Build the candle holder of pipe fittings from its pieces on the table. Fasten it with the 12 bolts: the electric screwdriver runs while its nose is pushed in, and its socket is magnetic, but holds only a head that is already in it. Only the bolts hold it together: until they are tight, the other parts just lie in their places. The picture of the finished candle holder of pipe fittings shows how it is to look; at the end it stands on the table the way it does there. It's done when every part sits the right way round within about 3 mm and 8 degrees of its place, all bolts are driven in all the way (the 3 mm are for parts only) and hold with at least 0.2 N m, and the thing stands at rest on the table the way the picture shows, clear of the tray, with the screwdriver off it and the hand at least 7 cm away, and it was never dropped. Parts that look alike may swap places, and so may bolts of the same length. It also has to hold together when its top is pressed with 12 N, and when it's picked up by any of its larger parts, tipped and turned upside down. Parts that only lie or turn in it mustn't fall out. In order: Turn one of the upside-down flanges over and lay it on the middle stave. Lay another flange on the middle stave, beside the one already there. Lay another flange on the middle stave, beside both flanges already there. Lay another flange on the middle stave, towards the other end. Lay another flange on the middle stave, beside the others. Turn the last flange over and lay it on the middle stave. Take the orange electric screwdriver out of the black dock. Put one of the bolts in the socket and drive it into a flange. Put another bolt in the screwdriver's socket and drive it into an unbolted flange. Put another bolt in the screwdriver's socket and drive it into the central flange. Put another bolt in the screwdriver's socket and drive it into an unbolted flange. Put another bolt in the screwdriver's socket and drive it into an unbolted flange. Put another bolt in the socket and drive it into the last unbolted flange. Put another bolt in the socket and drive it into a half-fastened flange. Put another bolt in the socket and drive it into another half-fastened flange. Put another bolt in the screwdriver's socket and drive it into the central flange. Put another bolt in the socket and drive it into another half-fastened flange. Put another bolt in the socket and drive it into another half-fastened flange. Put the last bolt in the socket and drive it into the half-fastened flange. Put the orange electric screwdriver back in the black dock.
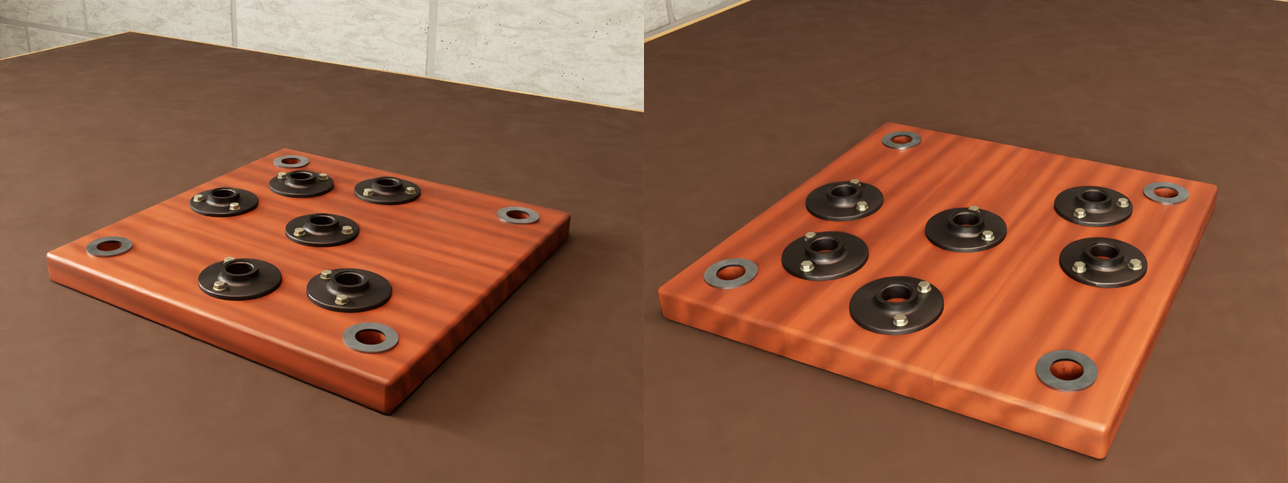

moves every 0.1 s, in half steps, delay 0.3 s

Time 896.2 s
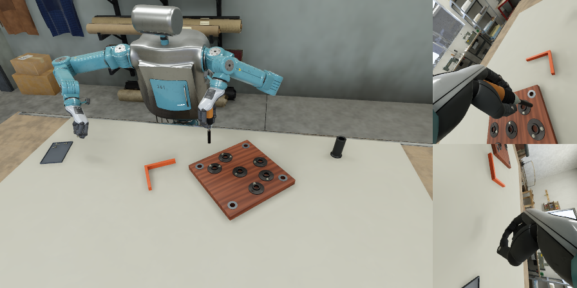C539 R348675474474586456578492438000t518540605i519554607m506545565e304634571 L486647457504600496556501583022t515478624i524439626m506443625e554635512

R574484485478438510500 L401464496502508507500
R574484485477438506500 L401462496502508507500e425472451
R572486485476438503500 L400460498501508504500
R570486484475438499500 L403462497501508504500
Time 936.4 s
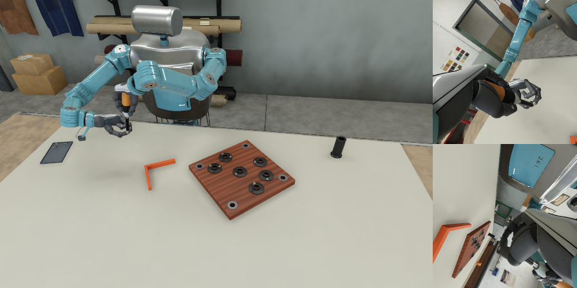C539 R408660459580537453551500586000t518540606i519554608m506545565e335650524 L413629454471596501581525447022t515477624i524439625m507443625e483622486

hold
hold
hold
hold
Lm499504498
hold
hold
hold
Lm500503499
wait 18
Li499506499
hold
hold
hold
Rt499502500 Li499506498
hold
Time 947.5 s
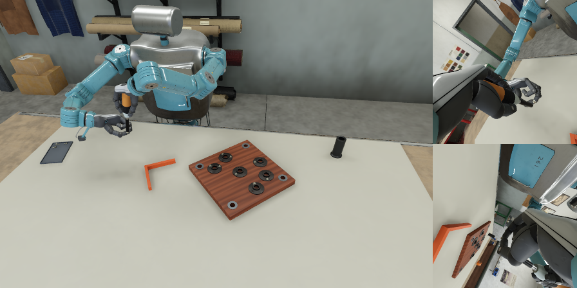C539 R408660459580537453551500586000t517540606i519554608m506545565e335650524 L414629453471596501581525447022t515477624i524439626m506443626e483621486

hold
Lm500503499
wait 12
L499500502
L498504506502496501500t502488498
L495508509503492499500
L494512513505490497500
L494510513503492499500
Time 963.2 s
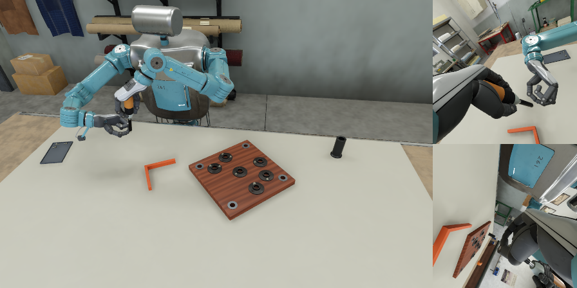C539 R407660459579538452552499585000t518542606i519552607m506545565e335650525 L417631452484598510579507560022t515478624i524439626m506443626e499625484

R415516524539538497500t500496500i499505500m500497505e435498568 L592522489496490492500
R406514525541540496500t500493501i499507501m500499505 L599524491496490492500
R404514525543540497500m500500504 L600526494496490492500
R404514525543540497500m500500503 L601526492496490492500
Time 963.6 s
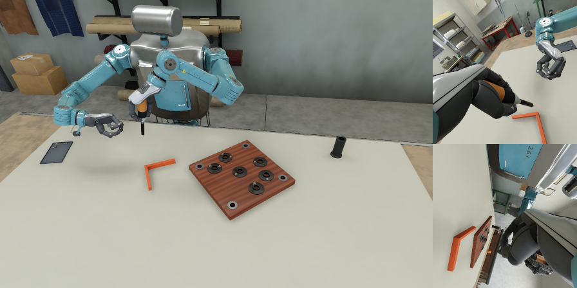C539 R394663462570547446568482571000t518541606i519553607m506544565e326652533 L431635450486599506576506565022t515478624i524439626m506443626e509628485

R405512523541540496500m500500502e455474570 L599526491499488491500
R405512523541542496500m500500502 L599526491499488491500m500503498
R405514523543542497500m500500502 L597526491496490492500e569504542
R405514523543540497500m500500502 L599526491496490492500
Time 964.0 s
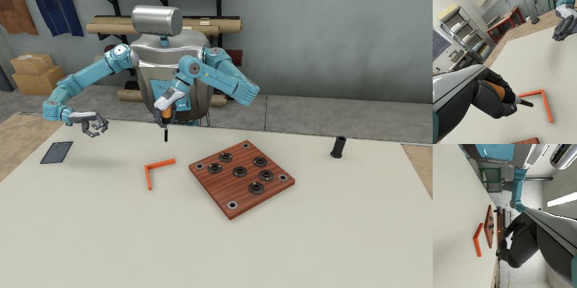C539 R373667468554563444584462539001t518535606i518559608m506543571e314650549 L453641448491600502571505571022t515478624i524439626m506443626e526633491

R403512522543540497500m500500502 L599526491497488491500
R405514523543542497500m500501502 L597526491497488491500
R406514521543542497500 L600524489497488491500
R406514519542540499500 L600524489499488491500
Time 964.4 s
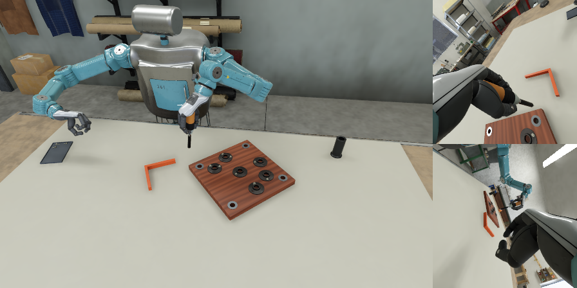C539 R352670474541578452588453498002t518534607i518560608m506543573e307643563 L474647446497600499565503576022t515478624i524439626m506443625e541635499

R404514518542540499500 L600526489499488491500m500503499
R402516518541542496500 L598528489496490492500
R402518518541542496500 L591528491496490492500
R407524517542540499500e499486496 L576530492498490493500
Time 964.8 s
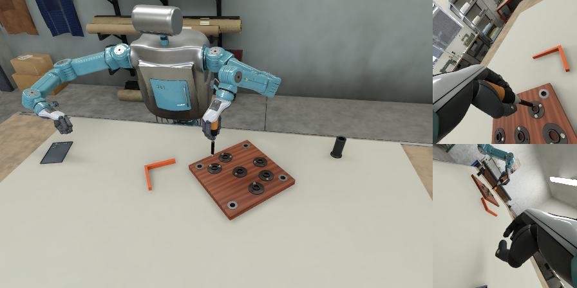C539 R331674479530590468580458457002t518534607i518560608m506544574e304638571 L496653443503600497558501582022t515478624i524439626m506443625e552635509

R413532517542540499500 L557530493500492494500
R420542515542540499500 L535528496
R431552512539538497500 L517522499
R448550507532530499500 L506516500
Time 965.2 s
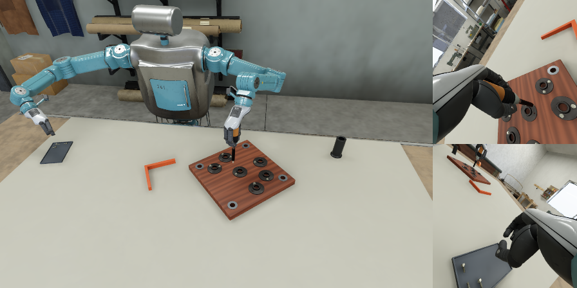C539 R310678484527596488560474424002t518534607i518560608m506544574e304635572 L514659440508600495552500586022t515478624i524439626m506443626e559635519

R465540506523522501500 L500508500
R480524502515514500500
R491512501
R496504499502502501500
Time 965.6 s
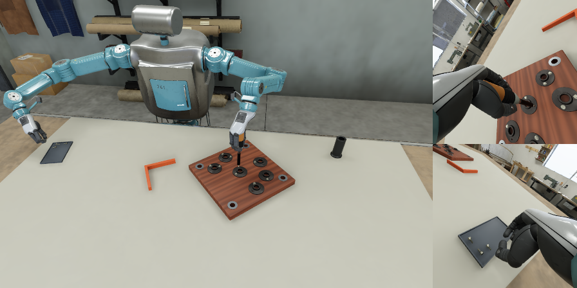C539 R297688488529596507538495408002t518534607i518560608m506544574e305637567 L518664440509599495551499586022t515478624i524439626m506443626e561636521

hold
R500500500
hold
hold
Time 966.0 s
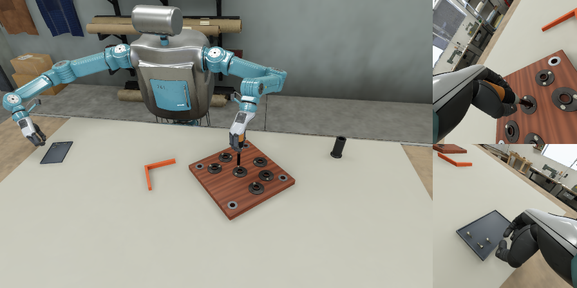C539 R295691488530595510533499406002t518534607i518560608m506544574e305637565 L517664440509599495551499586022t515478624i524439626m506443626e561636521

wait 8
Lt502489498
hold
hold
hold
hold
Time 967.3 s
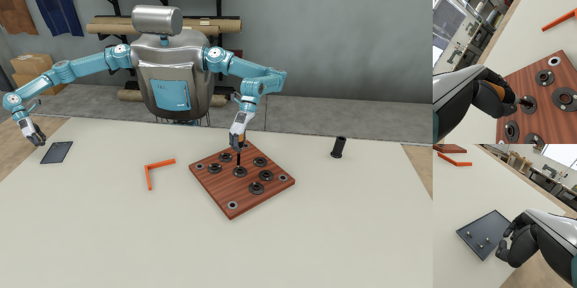C539 R295691488529595510533499406002t518534607i518560608m506544574e305637565 L517664440509599495551499586022t515478624i524439626m506443626e561636521

hold
Lt501489498
hold
hold
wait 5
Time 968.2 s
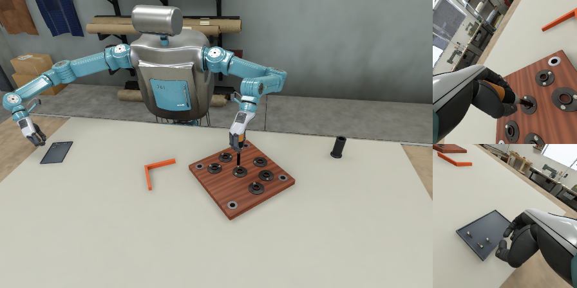C539 R295691488529595510533499406002t518534607i518560608m506544574e305637565 L517664440509599495551499586022t516478624i524439626m506443626e561636521

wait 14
L500500500
L500504500
L500506500
L500508500
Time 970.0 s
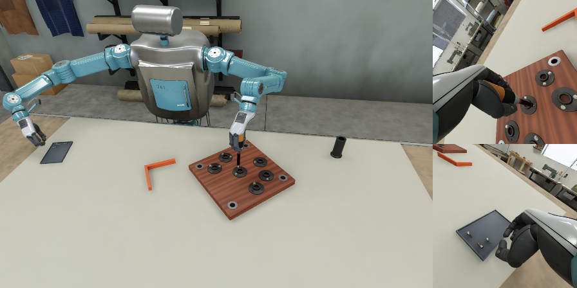C539 R295691488529595510533499406002t518534607i518560608m506544574e305637565 L517664440509599495551499586022t516478624i524439626m506443626e561636521

L500508500
L500498500
hold
hold
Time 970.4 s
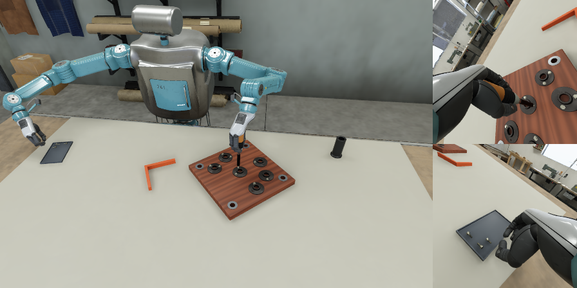C539 R295691488529595510533499406002t518534607i518560608m506544574e305637565 L517665440509599495551500586021t516478624i524439626m506443626e561636522

hold
hold
hold
hold
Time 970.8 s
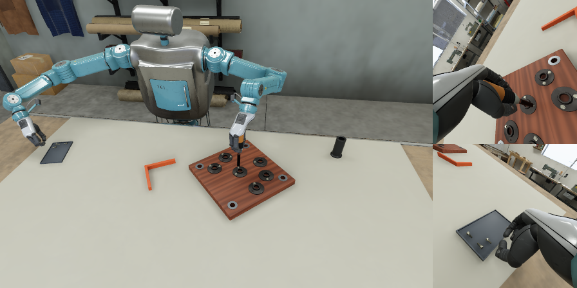C539 R295691488529595510533499406002t518534607i518560608m506544574e305638565 L517665440509599495551499586022t515478624i524439626m506443626e561636521

hold
hold
hold
hold
hold
Lt501489498
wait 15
Li499506498
hold
hold
hold
hold
hold
hold
hold
hold
hold
hold
hold
hold
hold
hold
L502500501
hold
L503502499
L503502499
hold
L502500501
hold
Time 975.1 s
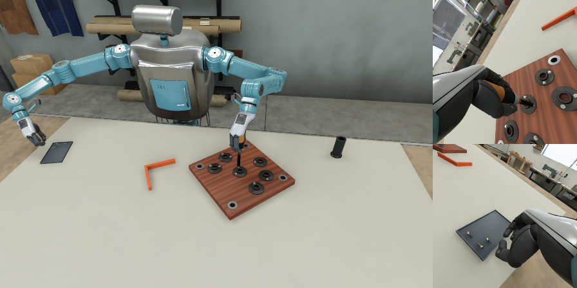C539 R295691488529595510533499406002t518534607i518560608m506544574e305637565 L518665440509599495551499586022t515478624i524439626m506443626e561636522

L500502500
hold
L497502501
L497502501
hold
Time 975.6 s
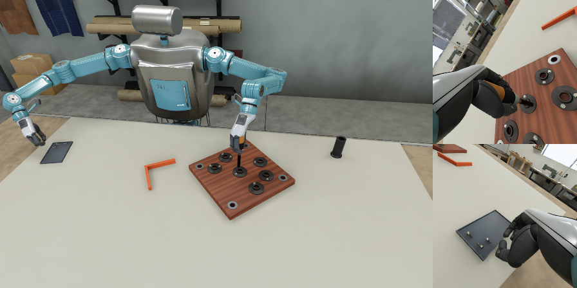C539 R295691488529595510533499406002t518534607i518560608m506544574e305637565 L518666440509599495551499586022t516477624i524439626m506443626e561636522

hold
hold
hold
hold
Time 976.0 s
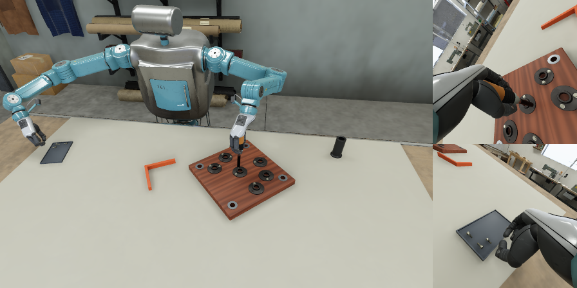C539 R295691488529595510533499406002t518534607i518560608m506544574e305637565 L518667440509599495551499586022t516477624i524439626m506443626e561636522

Le494524498
hold
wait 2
Lt501487497i498508498m500504498
L498504499t502479494i498511496m499508496
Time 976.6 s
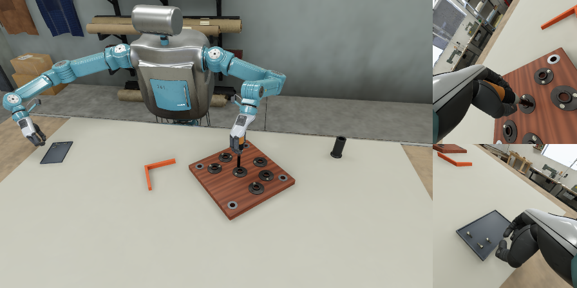C539 R295691488529595510533499406002t518534607i518560608m506544574e306637565 L518667440509599495551499586022t516477624i524439626m506443626e560639522

L498508499t502474492i497514495m499510495
L499512502t502474492
L500514500500500500500t503472492i497515495m499511495
L500512500
hold
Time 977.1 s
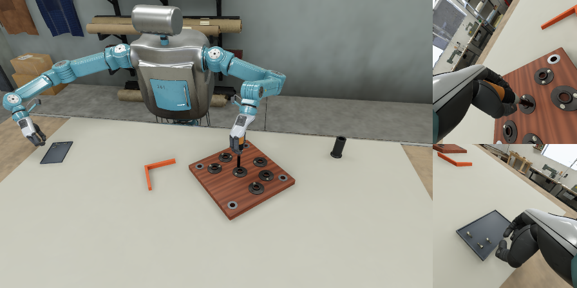C539 R295691488529595510533499406002t518534607i518560608m506544574e306637565 L518667440509599495551500586020t515477624i524440625m506444625e560639521

L502512501
Lm500509496
hold
L500512500t503472491
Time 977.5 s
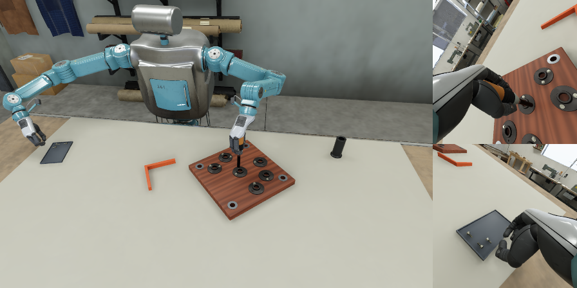C539 R295691488529595510533499406002t518534607i518560608m506544574e306637565 L517668440509599495551500586019t515477624i524440626m505445625e560639522

hold
hold
L500512500
hold
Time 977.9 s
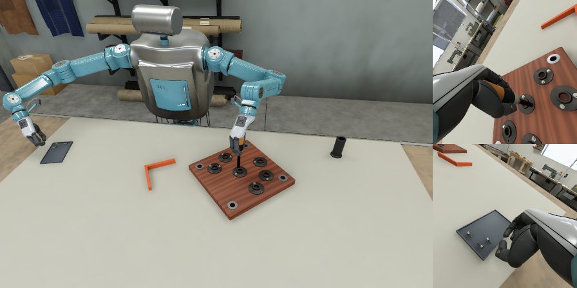C539 R295691488529595510533499406002t518534607i518560608m506544574e306637565 L518668440509599495551500586019t515477624i524440626m505445625e561640522

hold
L502512501
hold
L500512500
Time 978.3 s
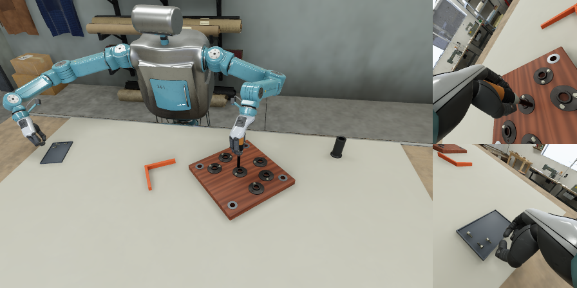C539 R295691488529595510533499406002t518534607i518560608m506544574e306637565 L518668440509599495551500586019t515477624i524440626m505445625e560640522

L500512500
hold
L500512500
hold
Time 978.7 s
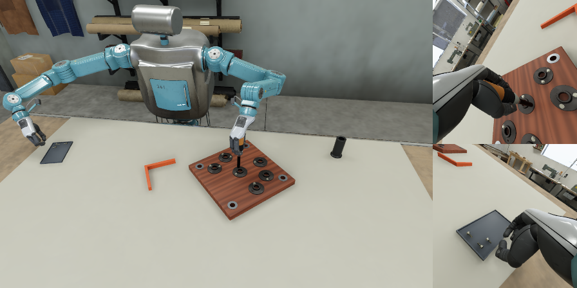C539 R295691488529595510533499406002t518534607i518560608m506544574e306637565 L518669440509599495551500586019t515477624i524440626m505445625e561640522

L500512500i497515494
hold
L500514500
Lt502472491
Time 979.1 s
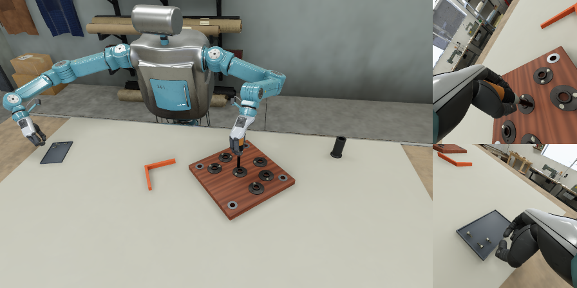C539 R295691488529595510533499406002t518534607i518560608m506544574e306637565 L518669440509599495551500586019t515477624i524440626m505445625e561640522

L502512501
hold
hold
L500512500
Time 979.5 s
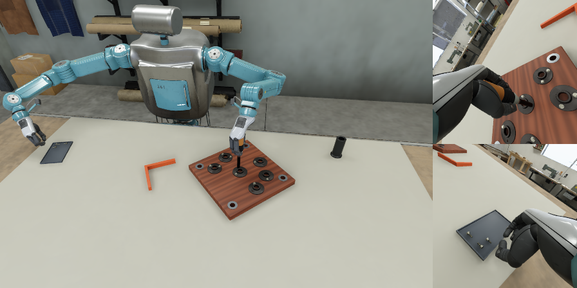C539 R295691488529595510533499406002t518534607i518560608m506544574e306637565 L517669440509599495551500586019t515477624i523440626m505445625e561640522

hold
hold
L502512501
L498512499t496472491i498517494m501503498
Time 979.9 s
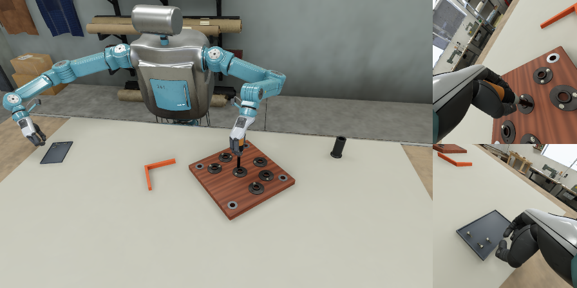C539 R295691488529595510533499406002t518534607i518560608m506544574e306637565 L518669440509599495551500586019t515477624i523440626m505445625e561640522

Lt495472491
hold
Lm500506497
hold
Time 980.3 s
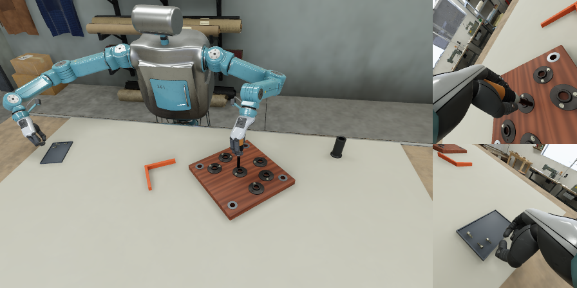C539 R295691488529595510533499406002t518534607i518560608m506544574e306637565 L518669440510599495551500586018t518476624i523439626m505447625e561640522

Le483552495
hold
Li497516494
Lt501473491
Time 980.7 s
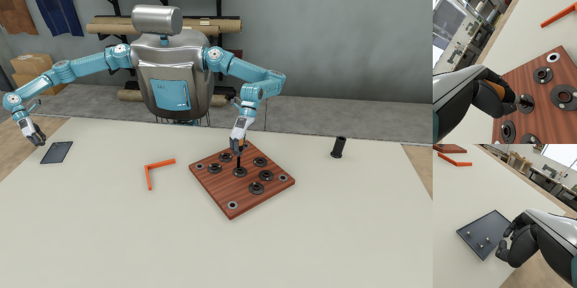C539 R295691488529595510533499406002t518534607i518560608m506544574e306637565 L518669440510599494551500586019t515476624i524440626m506446625e561640522

hold
hold
hold
hold
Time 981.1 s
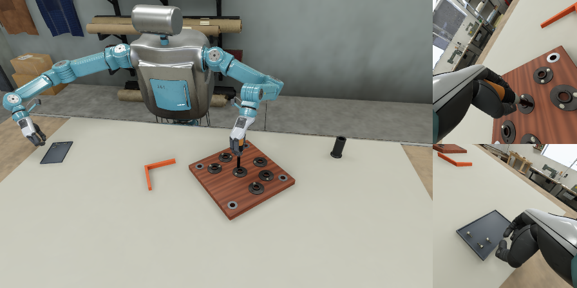C539 R295691488529595510533499406002t518534607i518560608m506544574e306637565 L518669440509599494551500586019t515476624i524440626m506446625e558646521

hold
hold
hold
hold
hold
hold
hold
hold
Lm499506498
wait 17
Lm500505498
hold
hold
hold
hold
hold
hold
hold
hold
hold
Li497517494
hold
hold
hold
hold
hold
hold
hold
hold
hold
hold
hold
Lt502472491
hold
hold
Li497517493
hold
Lm500504498
Li498517493
Lt502474492i498516494
R503502499 Lt501478494i498514495m501501500
R506506502 Lt501481495i497512496
R511516504 Lt501483496
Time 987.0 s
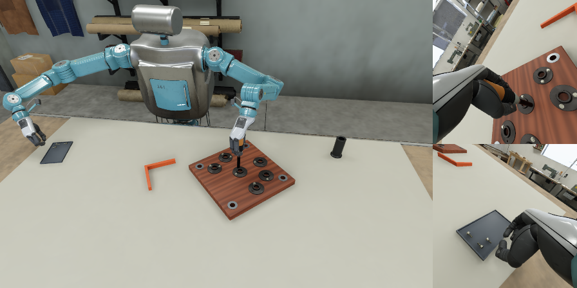C539 R295691488529595510533499406002t518534607i518560608m506544574e306637565 L518669440509599494551500586018t515476624i524440626m505446625e558646521

R520526504500498500500 Lt501484496i498511496m500501499
R522532505 Lt500485496
R522532505500498500500 L499508502t500486497i498510497
R515526505 L499506502
